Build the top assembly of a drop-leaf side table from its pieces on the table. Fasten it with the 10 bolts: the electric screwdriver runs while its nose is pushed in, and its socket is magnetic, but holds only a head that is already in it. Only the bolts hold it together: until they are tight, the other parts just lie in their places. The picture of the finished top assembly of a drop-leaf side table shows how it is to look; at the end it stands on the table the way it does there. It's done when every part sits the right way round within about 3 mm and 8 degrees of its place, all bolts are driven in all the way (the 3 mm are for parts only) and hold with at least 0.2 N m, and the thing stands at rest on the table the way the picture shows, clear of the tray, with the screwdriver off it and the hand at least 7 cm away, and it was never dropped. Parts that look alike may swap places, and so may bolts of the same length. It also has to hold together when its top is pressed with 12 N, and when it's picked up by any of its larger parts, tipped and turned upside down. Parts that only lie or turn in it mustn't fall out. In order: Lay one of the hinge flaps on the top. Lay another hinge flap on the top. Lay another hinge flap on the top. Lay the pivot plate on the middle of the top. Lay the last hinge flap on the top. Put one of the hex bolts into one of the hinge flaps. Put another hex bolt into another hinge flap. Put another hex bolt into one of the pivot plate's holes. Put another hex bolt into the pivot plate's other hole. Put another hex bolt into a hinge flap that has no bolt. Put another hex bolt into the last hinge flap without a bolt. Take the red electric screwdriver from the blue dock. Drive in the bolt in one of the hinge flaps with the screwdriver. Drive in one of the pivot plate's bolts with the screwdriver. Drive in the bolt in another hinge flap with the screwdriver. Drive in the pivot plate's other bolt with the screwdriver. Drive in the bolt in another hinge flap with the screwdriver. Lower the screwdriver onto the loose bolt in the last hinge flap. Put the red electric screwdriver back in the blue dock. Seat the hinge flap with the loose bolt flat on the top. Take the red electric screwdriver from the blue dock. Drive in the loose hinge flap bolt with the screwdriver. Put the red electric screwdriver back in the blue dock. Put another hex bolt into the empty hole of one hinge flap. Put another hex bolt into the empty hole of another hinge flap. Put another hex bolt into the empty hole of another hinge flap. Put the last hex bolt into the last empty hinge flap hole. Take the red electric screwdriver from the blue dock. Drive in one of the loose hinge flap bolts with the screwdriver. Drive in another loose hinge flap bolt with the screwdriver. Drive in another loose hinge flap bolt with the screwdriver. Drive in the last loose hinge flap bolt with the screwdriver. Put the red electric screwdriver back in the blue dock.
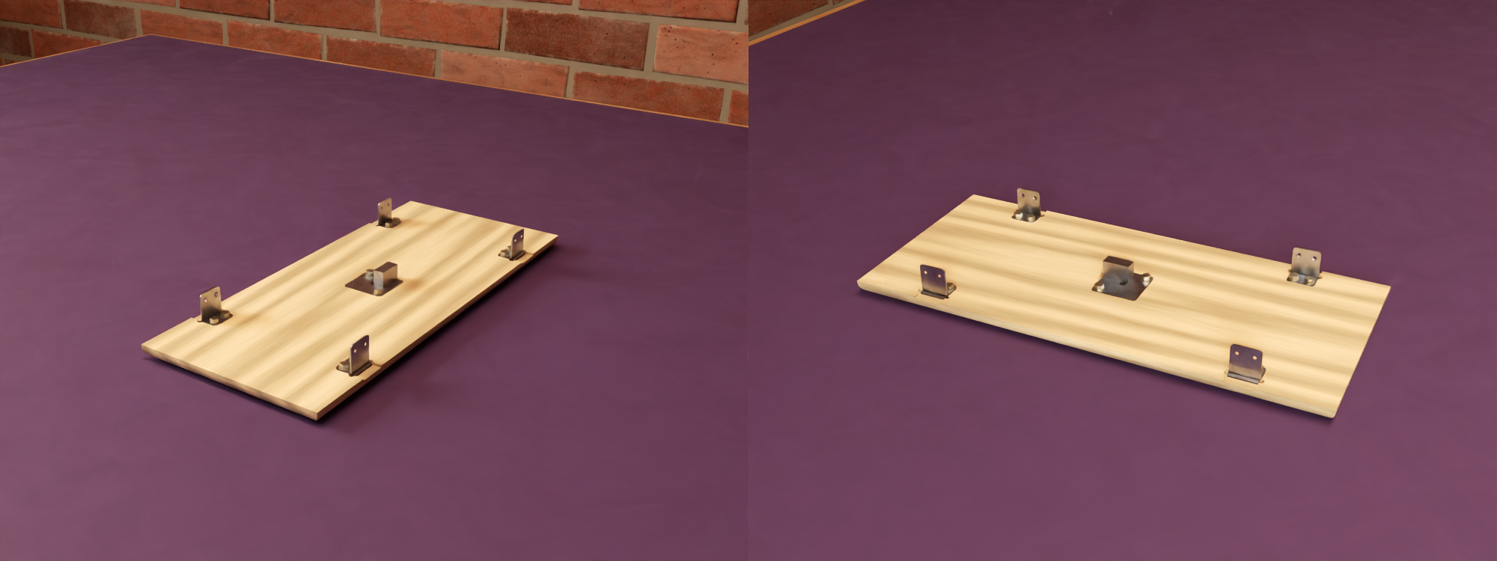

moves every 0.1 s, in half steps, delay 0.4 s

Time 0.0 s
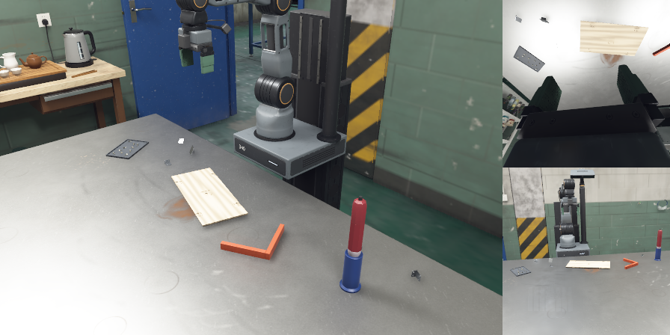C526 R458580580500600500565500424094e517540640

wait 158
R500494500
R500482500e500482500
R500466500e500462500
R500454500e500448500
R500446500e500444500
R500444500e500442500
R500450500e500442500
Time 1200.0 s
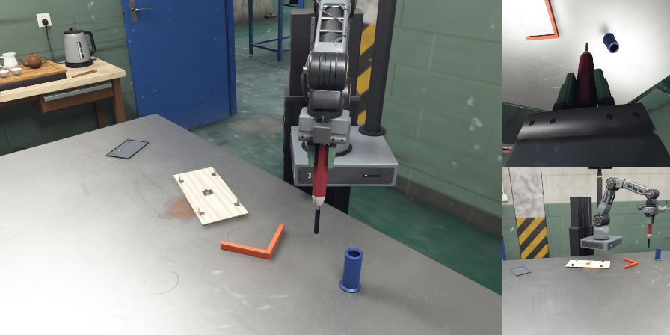C526 R531600465500600501596500473029e550526545

R425518552502524501500
R425522552502524501500
R422520555500522500500
R423518558501522498500
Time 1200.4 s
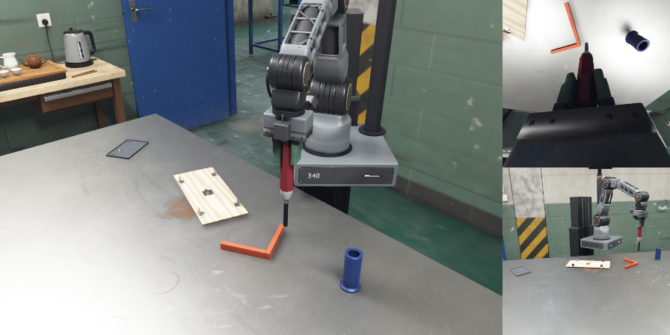C526 R514604477501600501590499456029e546525550

R425514558503524500500
R428514557502524501500
R430512556502524501500
R427512556500524500500
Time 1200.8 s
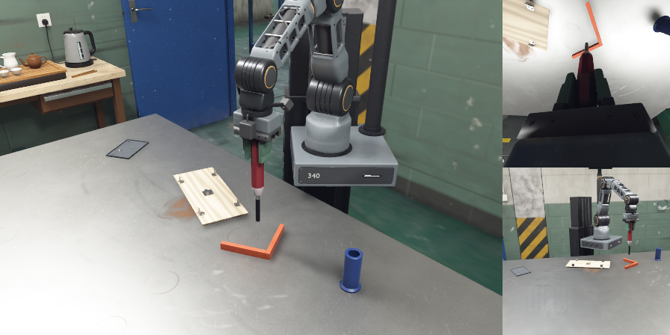C526 R498609489501600501581499441029e542525552

R424512556500524500500
R427512553500522500500
R433512546502520501500
R446510533502516501500
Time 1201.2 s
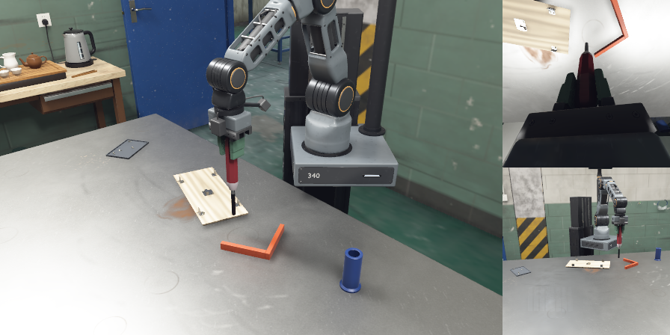C526 R483612502502600502569500427029e536526553

R466506521500510500500
R485502511500506500500
hold
hold
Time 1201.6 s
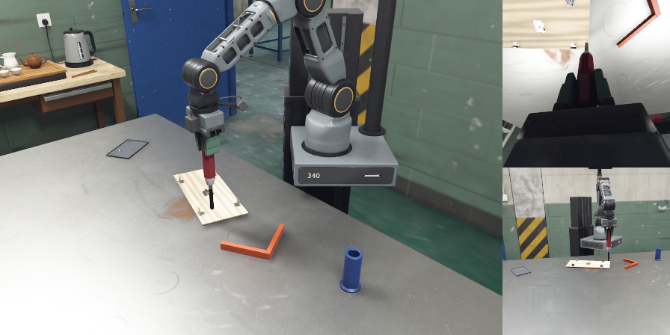C526 R467616513502600502556500417029e529528554

hold
hold
hold
hold
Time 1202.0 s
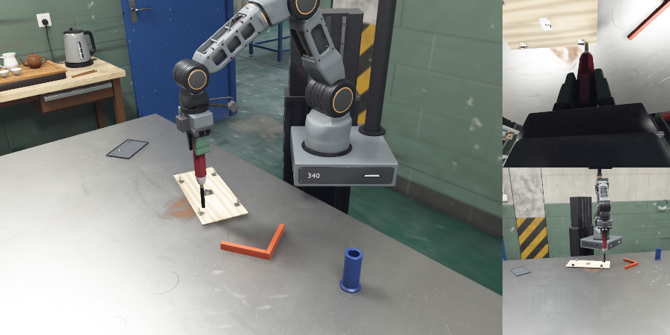C526 R464616515502600502553500415029e528529554

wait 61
R500498503
R502500510
R507504519
R511512527
R509520523
R504524514
R500520503
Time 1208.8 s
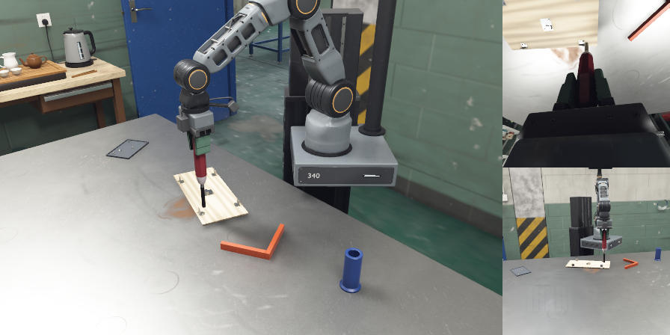C526 R465617517502600502553500415029e528528555

R500514500
hold
hold
R500498500
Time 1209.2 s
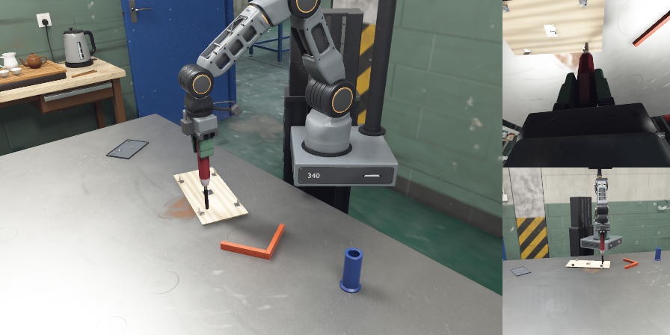C526 R466622520502600502553500415029e528528555

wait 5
R500500500
R502502501
R502504501
R500504500
R500504500
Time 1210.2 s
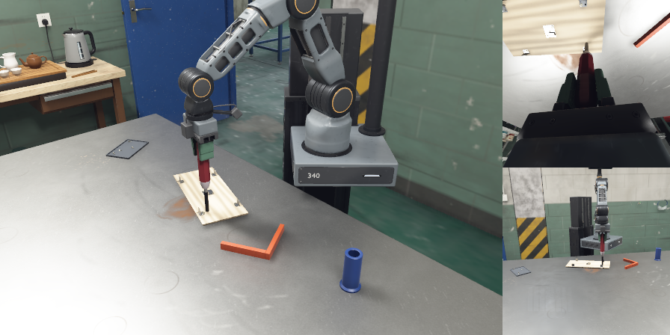C526 R466623520502600502553500415029e527529555

R501504498
R500498500
hold
hold
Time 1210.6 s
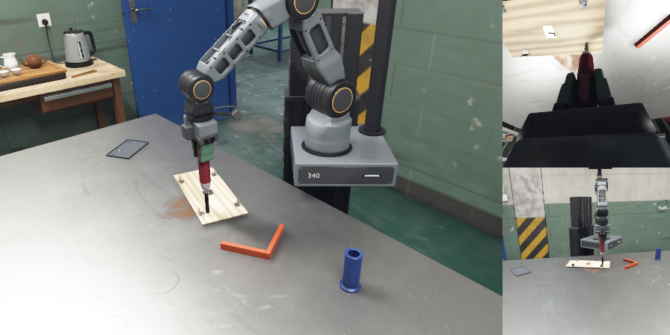C526 R466624520503600502553500415029e527529555

hold
hold
hold
hold
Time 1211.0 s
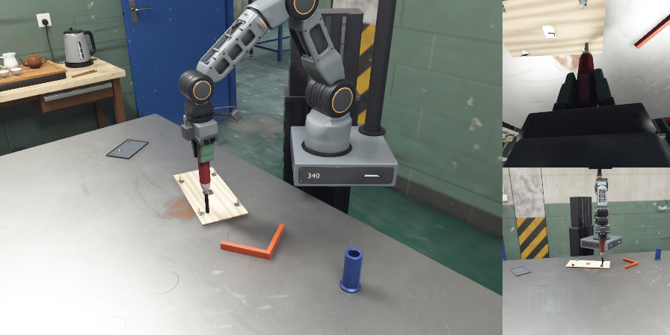C526 R466624520503600502553500415029e527529555

hold
hold
hold
hold
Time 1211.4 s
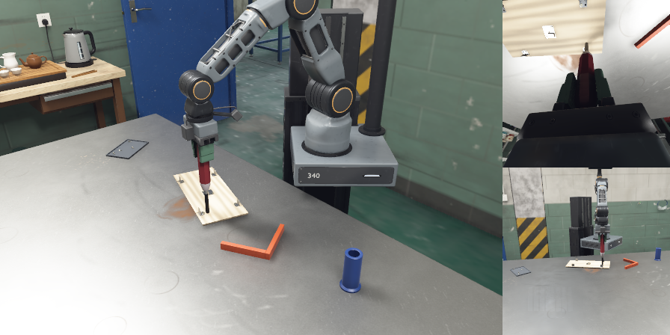C526 R466624520503600502553500415029e527529555

hold
hold
hold
R501496498
R502490501
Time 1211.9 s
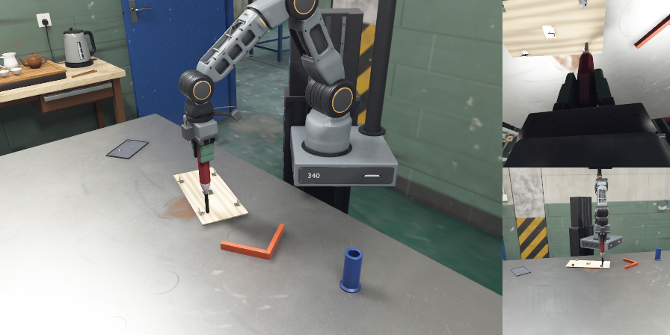C526 R466624520503600502553500415029e527529555

R502486501
R502484501
R500488500
R500492500
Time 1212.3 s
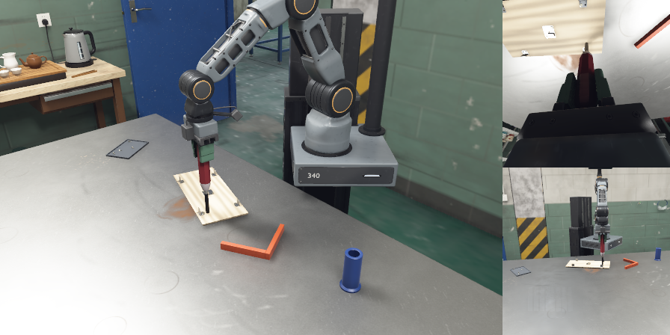C526 R466624520502600502553500415029e527529555

hold
hold
hold
hold
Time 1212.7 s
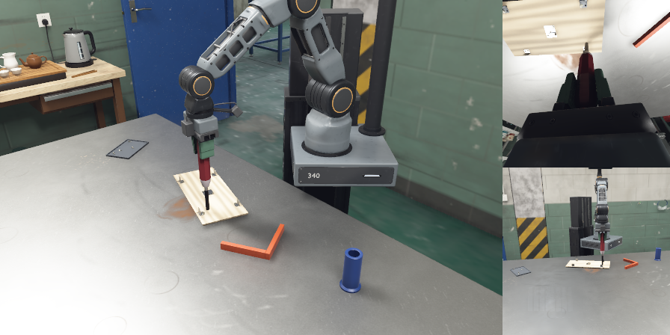C526 R466622520503600502553500415029e528528555

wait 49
R498498499
R494498498
R490498494
R486500491
R486500491
R490498494
hold
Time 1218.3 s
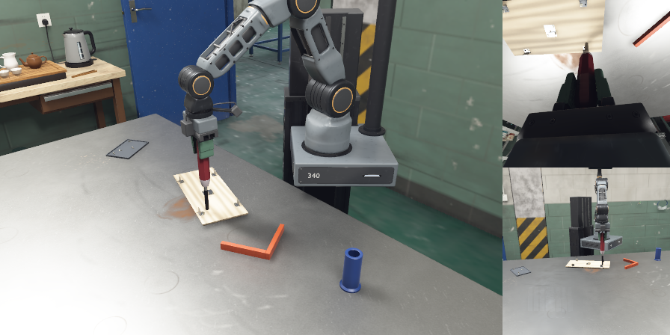C526 R466622520503600502553500415029e527529555

hold
hold
R500498500
hold
